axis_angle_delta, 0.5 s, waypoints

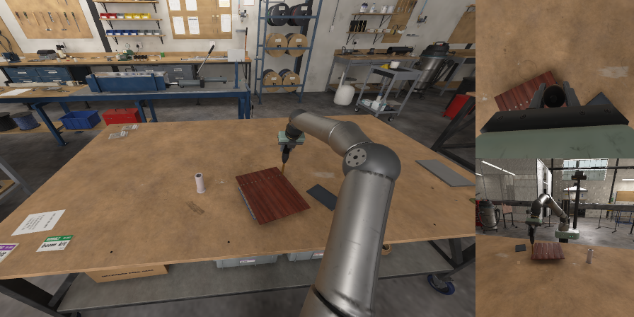R 739 -169 961, 42 -6 -91, -11 -99 1, 33. Base. Camera 19 142 1455, 80 -7 -60, -9 -100 0

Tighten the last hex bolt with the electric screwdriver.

position: 0.0 0.0 -0.4; rotation: 0.54 0.56 -0.63 0.2; gripper: 0.1
base: 0.0 0.0 0.0
